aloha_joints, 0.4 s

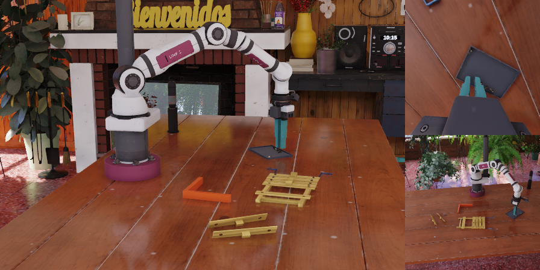R joints -34 60 66 -18 64 142, 430 290 36, 0 -1 -100, -82 58 0, 10. Camera 556 -1611 514, -20 95 -23, 98 20 -1
[-0.596, 1.040, 1.146, -0.314, 1.123, 2.481, 0.13]

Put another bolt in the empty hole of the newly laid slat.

[-0.609, 1.058, 1.144, -0.298, 1.093, 2.490, 0.13]
